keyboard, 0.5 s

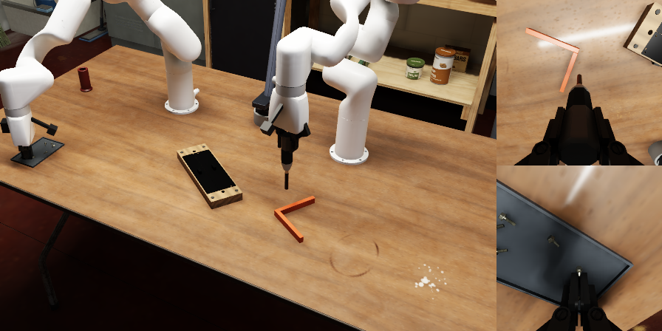R -716 1020 1495, -5 100 0, 10 0 -99, 2. L 105 821 1253, 0 100 0, -77 0 64, 30. Camera 1049, 0 58 81, 100 0 0

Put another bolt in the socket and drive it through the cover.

R> r8 x2 L> x30
